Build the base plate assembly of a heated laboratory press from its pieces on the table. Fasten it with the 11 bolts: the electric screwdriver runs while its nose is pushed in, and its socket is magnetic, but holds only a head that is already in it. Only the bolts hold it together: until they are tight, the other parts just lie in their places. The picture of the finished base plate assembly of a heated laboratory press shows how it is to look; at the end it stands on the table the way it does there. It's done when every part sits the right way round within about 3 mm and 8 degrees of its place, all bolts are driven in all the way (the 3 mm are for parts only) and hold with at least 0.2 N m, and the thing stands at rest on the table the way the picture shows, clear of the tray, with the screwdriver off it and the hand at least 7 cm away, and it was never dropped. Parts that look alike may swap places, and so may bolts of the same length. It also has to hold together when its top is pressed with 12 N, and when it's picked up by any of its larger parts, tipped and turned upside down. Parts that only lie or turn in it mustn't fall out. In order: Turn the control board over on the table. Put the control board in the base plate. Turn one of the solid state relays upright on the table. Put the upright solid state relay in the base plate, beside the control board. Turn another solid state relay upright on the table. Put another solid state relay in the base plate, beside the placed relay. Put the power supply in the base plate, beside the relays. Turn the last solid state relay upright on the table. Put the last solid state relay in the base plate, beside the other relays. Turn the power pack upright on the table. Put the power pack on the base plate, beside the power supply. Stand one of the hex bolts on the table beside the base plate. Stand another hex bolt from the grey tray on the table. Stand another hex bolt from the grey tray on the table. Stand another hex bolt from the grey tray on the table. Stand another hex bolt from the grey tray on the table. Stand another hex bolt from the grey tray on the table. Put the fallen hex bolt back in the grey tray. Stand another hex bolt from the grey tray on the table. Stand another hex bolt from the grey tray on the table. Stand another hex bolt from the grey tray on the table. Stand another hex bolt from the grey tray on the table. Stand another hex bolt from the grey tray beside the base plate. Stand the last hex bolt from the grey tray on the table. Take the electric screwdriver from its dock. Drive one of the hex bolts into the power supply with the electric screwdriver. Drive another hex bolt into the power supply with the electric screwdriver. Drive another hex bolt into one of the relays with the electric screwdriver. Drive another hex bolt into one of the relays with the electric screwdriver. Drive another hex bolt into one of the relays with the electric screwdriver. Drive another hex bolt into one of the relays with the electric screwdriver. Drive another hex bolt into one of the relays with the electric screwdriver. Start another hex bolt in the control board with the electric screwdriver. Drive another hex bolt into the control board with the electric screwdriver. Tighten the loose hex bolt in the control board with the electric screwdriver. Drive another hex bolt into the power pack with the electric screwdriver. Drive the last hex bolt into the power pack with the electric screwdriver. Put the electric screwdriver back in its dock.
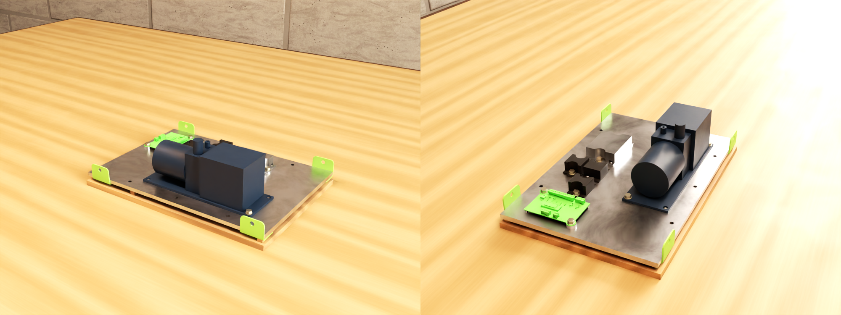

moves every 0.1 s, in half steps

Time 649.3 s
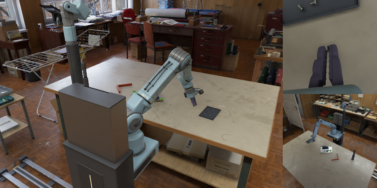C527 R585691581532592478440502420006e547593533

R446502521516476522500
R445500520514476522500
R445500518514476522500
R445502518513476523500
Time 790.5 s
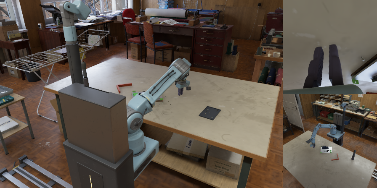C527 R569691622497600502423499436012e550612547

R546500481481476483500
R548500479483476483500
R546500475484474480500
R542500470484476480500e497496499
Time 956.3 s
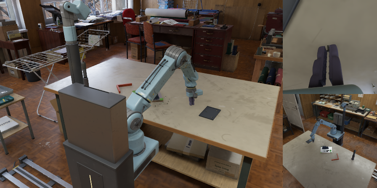C527 R580691585506599490404503471006e542591537

R456500531531486510500
R454500531529486511500
R451502530529486511500
R451504530529486511500
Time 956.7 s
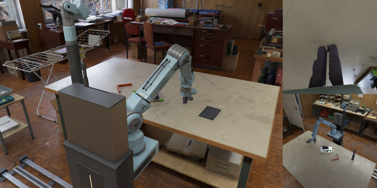C527 R569691592499599513408504461006e544588530

R454502527529486511500
R453504530530486513500
R453506528529484515500
R453510528526484514500
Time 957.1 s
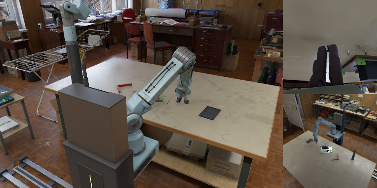C527 R559692598487594533412505452006e550590523

R456512526526486514500
R463512522522490513500
R474512516516492509500
R484510510510494505500
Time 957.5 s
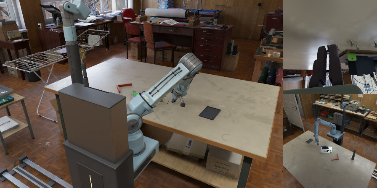C527 R552695603478587545416506446006e558597518

hold
hold
hold
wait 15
R500502500
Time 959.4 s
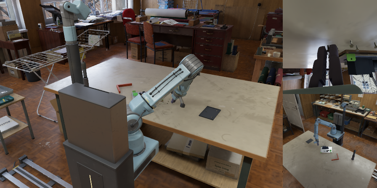C527 R552695603477586545416506446006e559598518

R500504500497502499500
R499506503
R499506503497500499500
R500508500
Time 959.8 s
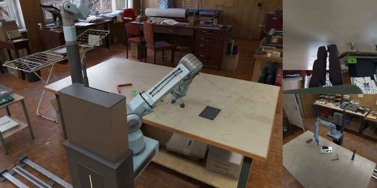C527 R552696603478587544416506446006e558598519

R500506500
R500504500
R500500500
hold
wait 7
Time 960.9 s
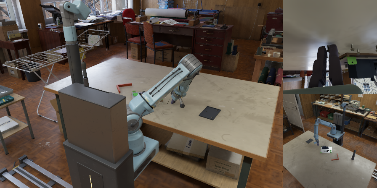C527 R551697603478587544416506446006e558598520

R500500500500500500508
hold
hold
hold
R500500500500500500514
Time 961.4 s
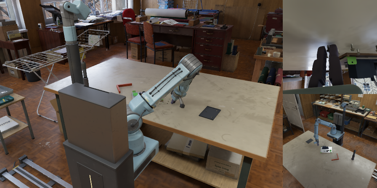C527 R551697603478587544416506446006e558598520

R500500500500500500503
hold
hold
R500500500500500500504
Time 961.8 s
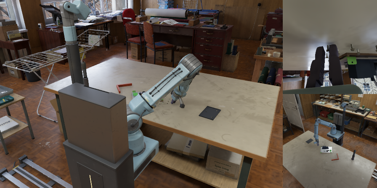C527 R551697603478587544416506446009e558598520

hold
hold
R499498498
R497494499
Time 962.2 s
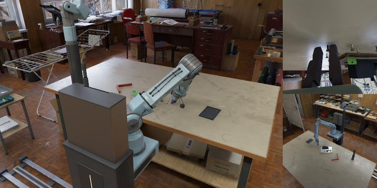C527 R551697603478587544416506446013e558598520

R497484499
R497474499
R497472499
R498478501
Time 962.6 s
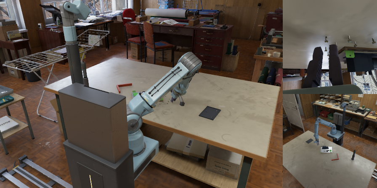C527 R551692603478587544416506446013e557595518

hold
R500498500
hold
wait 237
R504500501497500499500
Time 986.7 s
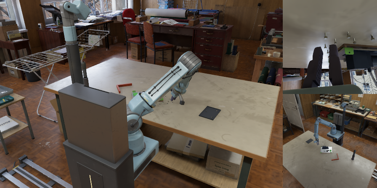C527 R551691603478587544416506446013e556594518

R513500502495500498500
R528500501489498493500
R547500500481494488500
R559500500475492483500
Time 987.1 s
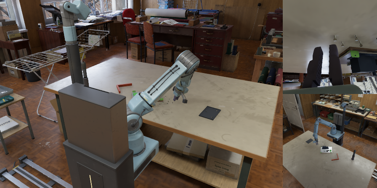C527 R557691603482592536417505444013e554594521

R565502498472492482500
R568502495472492480503
R567502491471492479500
R563500486471492479495
